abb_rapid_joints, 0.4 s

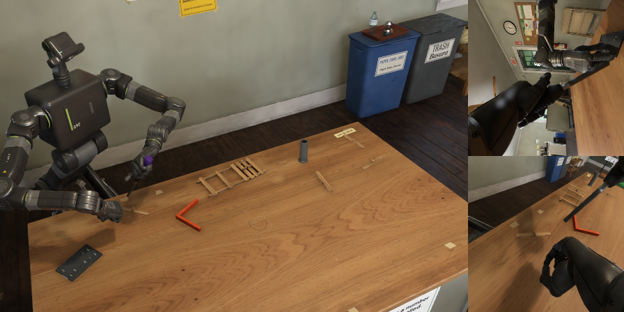R joints 68 51 -70 85 106 -79 -39, 442 -232 854, -36 -6 -93, 26 95 -16, 0, tips 18 40 106, 19 52 108, 7 45 62, -10 43 56, -22 42 51. L joints 72 19 -67 88 -103 27 122, 578 -120 1025, 70 -44 -55, 27 89 -37, 0, tips 64 -97 79, 21 -34 81, 5 -28 68, -11 -27 64, -29 -45 75. Torso joints 273. Base. Camera 1560 -864 2001, -49 64 -59, 81 58 -5
T_ROB_R: MoveAbsJ [68.0,50.8,-70.2,85.0,105.9,-79.3,-38.7], vmax, fine, tool0;
T_ROB_R: g_MoveTo 0.0;
T_ROB_R: Set_thumb [17.6,39.7,106.1];
T_ROB_R: Set_index [19.1,52.0,108.0];
T_ROB_R: Set_middle [6.5,44.7,62.5];
T_ROB_R: Set_ring [-10.3,42.6,55.9];
T_ROB_R: Set_little [-21.7,41.8,50.8];
T_ROB_L: MoveAbsJ [71.7,19.4,-67.2,88.2,-103.4,26.7,121.8], vmax, fine, tool0;
T_ROB_L: g_MoveTo 0.0;
T_ROB_L: Set_thumb [63.5,-96.9,78.8];
T_ROB_L: Set_index [21.0,-33.9,81.4];
T_ROB_L: Set_middle [4.7,-28.1,68.3];
T_ROB_L: Set_ring [-11.0,-27.0,64.1];
T_ROB_L: Set_little [-28.8,-45.3,74.9];
Set_torso [273.0];
Set_base [0.0,0.0,0.0];

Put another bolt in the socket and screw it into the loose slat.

T_ROB_R: MoveAbsJ [64.6,52.2,-66.2,88.7,108.4,-75.7,-54.2], vmax, fine, tool0;
T_ROB_R: Set_thumb [18.5,53.7,98.1];
T_ROB_R: Set_index [23.0,36.0,94.0];
T_ROB_R: Set_middle [6.5,44.8,62.9];
T_ROB_R: Set_ring [-10.5,42.2,56.0];
T_ROB_R: Set_little [-20.9,40.9,51.5];
T_ROB_L: MoveAbsJ [71.8,19.4,-67.2,88.2,-103.3,26.9,122.0], vmax, fine, tool0;
T_ROB_L: Set_thumb [64.2,-96.0,79.8];
T_ROB_L: Set_index [21.3,-34.1,77.5];
T_ROB_L: Set_middle [4.8,-29.1,64.9];
T_ROB_L: Set_ring [-11.0,-28.0,60.9];
T_ROB_L: Set_little [-28.9,-45.1,74.0];
